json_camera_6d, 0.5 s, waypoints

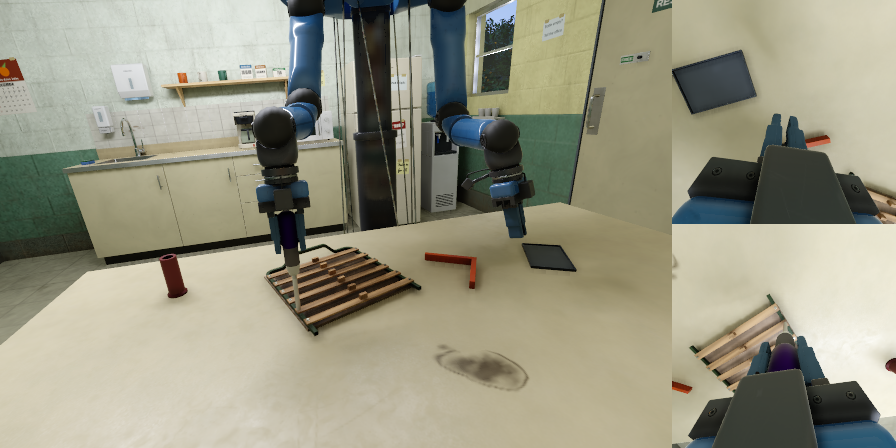R -91 41 630, 10 97 21, -98 13 -13, 37. L 424 18 745, 26 96 13, -72 28 -64, 11. Base. Camera 412, -8 -94 -33
{"right": {"position": [-0.091, 0.041, 0.630], "rotation": [0.153, 0.196, -0.969, -0.983, 0.129, -0.129], "gripper": 0.037}, "left": {"position": [0.424, 0.018, 0.745], "rotation": [0.646, -0.067, -0.761, -0.719, 0.282, -0.635], "gripper": 0.011}, "base": [0.000, 0.000, 0.000]}

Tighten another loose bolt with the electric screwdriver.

{"right": {"position": [-0.090, 0.046, 0.632], "rotation": [0.152, 0.194, -0.969, -0.983, 0.130, -0.128], "gripper": 0.027}, "left": {"position": [0.424, 0.018, 0.744], "rotation": [0.646, -0.067, -0.761, -0.719, 0.282, -0.635], "gripper": 0.011}, "base": [0.000, 0.000, 0.000]}
